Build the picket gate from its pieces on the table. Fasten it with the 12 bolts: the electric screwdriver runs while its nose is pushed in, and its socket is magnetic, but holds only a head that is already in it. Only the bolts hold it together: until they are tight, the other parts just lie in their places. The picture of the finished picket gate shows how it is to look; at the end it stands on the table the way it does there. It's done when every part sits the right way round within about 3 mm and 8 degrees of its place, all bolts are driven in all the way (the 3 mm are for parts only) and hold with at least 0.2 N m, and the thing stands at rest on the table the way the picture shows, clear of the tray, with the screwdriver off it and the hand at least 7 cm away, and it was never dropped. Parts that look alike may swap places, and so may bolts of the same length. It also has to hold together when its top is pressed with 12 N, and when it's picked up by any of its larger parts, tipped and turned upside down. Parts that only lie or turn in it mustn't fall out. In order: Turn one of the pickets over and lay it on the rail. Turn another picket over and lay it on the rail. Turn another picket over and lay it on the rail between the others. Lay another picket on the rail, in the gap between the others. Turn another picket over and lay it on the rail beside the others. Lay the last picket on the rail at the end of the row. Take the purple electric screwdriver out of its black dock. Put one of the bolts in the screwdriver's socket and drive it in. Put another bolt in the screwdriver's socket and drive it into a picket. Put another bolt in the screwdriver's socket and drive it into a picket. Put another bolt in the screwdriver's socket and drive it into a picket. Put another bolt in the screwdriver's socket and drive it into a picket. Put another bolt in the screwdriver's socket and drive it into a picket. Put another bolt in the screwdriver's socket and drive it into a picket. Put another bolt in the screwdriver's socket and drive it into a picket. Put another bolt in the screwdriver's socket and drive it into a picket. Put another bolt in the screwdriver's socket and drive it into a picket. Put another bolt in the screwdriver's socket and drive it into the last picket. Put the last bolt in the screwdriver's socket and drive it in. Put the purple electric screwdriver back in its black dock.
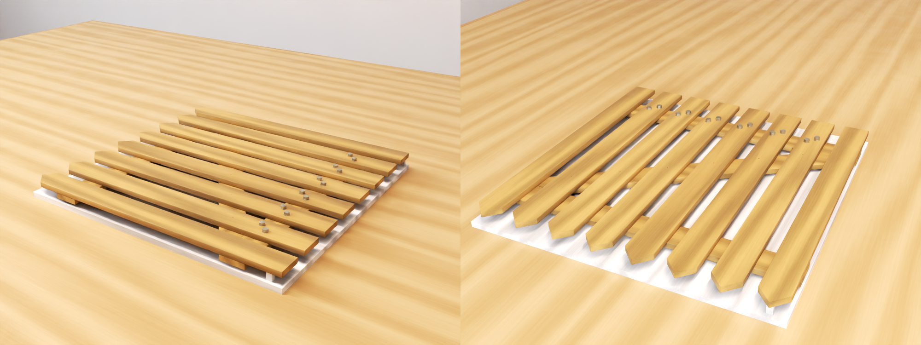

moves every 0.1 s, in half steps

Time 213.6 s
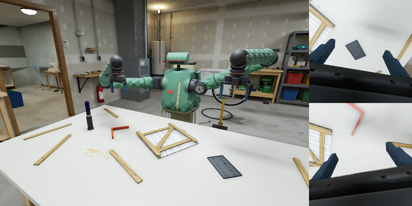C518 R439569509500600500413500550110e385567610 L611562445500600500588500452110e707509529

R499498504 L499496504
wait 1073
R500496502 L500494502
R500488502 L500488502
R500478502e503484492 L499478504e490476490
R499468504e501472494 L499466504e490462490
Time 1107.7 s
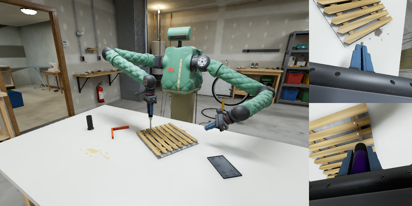C518 R496599485500600499456501590030e411500571 L582611459429558539530475592002e712572522

L495496601505514552500e534510549
L494500603505512554500e533500544
R499508504 L498504605505510556500e530494538
L499506597503508553500e522514538
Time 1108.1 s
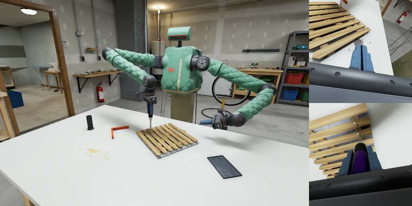C518 R496599485500600499456501590030e412500571 L581612480416527547545488588002e721568532

L499508587502506547500
L499506567502504537500
L498502546502502525500
L500500524502502513500
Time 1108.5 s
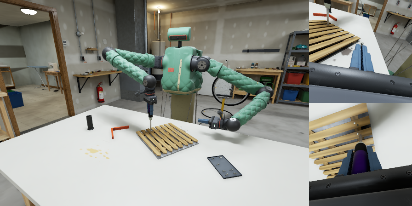C518 R496599485500600499456501590030e411501571 L581613492413508549549498587002e723575541

R498506502 L500498512
L499498504
hold
R499506504
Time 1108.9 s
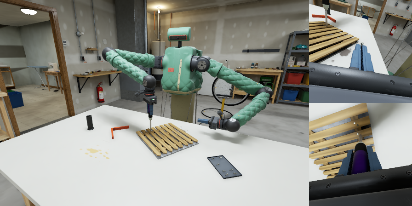C518 R495599485500600500456500590030e412501571 L581614493413505549549498587002e723577542

hold
hold
hold
hold
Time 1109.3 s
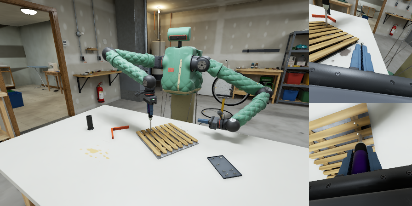C518 R495599485500600500455500590030e412501571 L581614493413505550549498587002e723577542

hold
hold
hold
R499504504
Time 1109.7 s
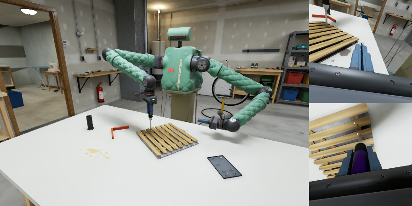C518 R495599485500600500455500590030e411501571 L581614493413505550550498587002e723577542

R499502504
R499500504
R499498504
R499496504500498500500
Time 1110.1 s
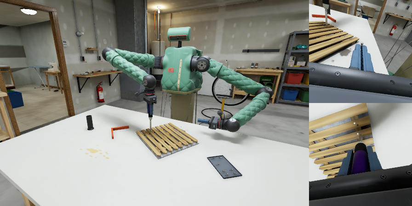C518 R495599485500600500455500589030e411501571 L581614493413505550550498587002e723577542

R499496504
R499496504500496500500
R499492504500496500500
R499490504500496500500
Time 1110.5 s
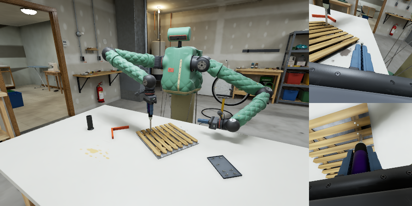C518 R495598485500600499453501588030e411501571 L581614493413505550549498587002e723577542

R500486502
R500486502
R500490502
R499494504
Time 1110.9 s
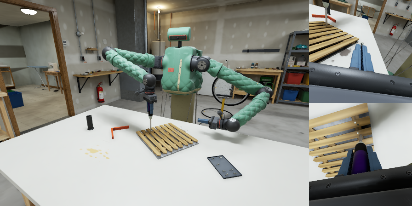C518 R495597485500600500452500588030e411500571 L581613493413505550550498587002e723576542

hold
hold
hold
R500494502
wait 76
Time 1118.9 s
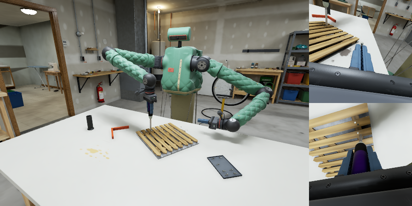C518 R495597485500600500452500588030e411500572 L581614493413505550550498587002e723576542

R501490504
R508482503
R518470503
R533460506
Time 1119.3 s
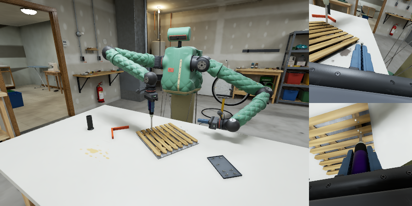C518 R498593485500600500452500588030e412498571 L581614493413505550550498587002e723576542

R554450507e533476471
R568448508
R580448508
R588452509500502500500
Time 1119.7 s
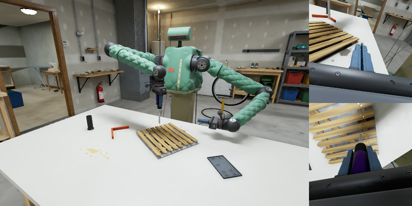C518 R513583486500600500452500588030e419492566 L581614493413505550550498587002e723576542

R590452508
R590456508e563480454
R590460508
R594464508500502500500
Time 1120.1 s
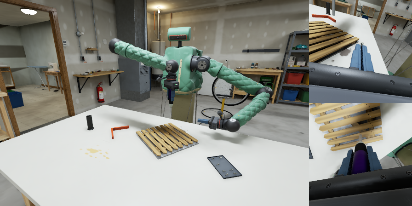C518 R533575487500600500453500588030e430486558 L581614493413505550550498587002e723576542

R596468509
R596472507e575492454
R598476507
R596482507
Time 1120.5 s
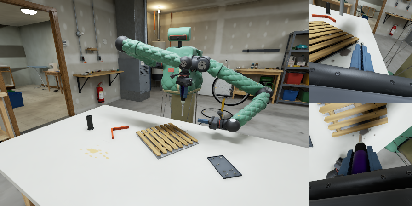C518 R551571488500600500454500589030e445483550 L581614493413505550550498587002e723577542

R596486509498502498500
R590492510
R581498510500502500500e573506464
R569504510
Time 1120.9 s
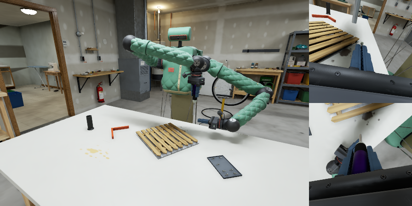C518 R573570490500600500455500589030e459483543 L581613493413505550550498587002e723576542

R551508509
R532510506
R513508504
R503504505
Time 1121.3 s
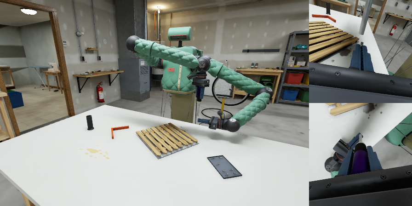C518 R579573490500600500455500590030e466484540 L581614493413505550550498587002e723576542

R499500504
hold
hold
hold
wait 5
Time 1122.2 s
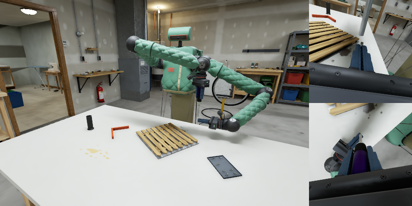C518 R579573490500600500455500589030e466484539 L581614493413505550549498587002e723576542

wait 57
R501498504
R505502505
R507508507
R507510507
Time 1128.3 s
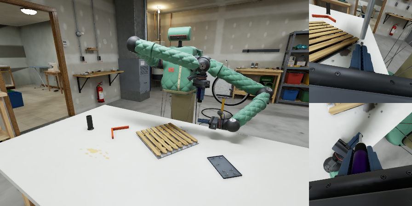C518 R580575491500600500455500589030e467485539 L581614493413505550550498587002e723576542

R505508507
R501506504
R499506504
R498504502
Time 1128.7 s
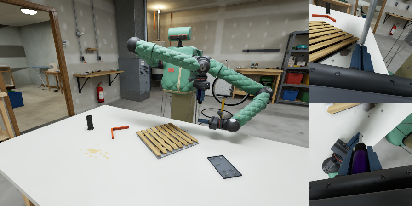C518 R580577491500600500455500589030e468486538 L581614493413506550550498587002e723576542

R500504502
R500508502
R499508504 L500494502500500502500
R499508504
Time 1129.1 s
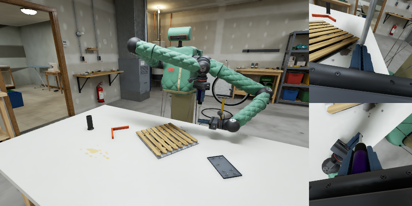C518 R581578491500600500455500589030e468487538 L581614493413506550550498587002e723577542

hold
L499492504
hold
hold
hold
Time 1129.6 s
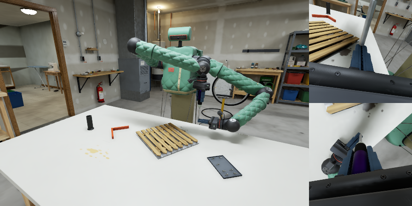C518 R580579491500600500455500589030e468487538 L581614493413506550550499587002e723576542

hold
hold
hold
hold
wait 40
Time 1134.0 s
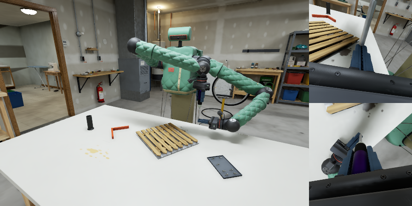C518 R580579491500600500455500589030e468487538 L581614493413506549549499587002e723576542

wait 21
L500494502500500500507
hold
hold
hold
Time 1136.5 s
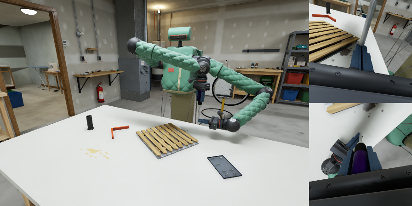C518 R580579491500600500455500589030e468487538 L581614493413506550550498587002e723576542

hold
hold
hold
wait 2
R500496502
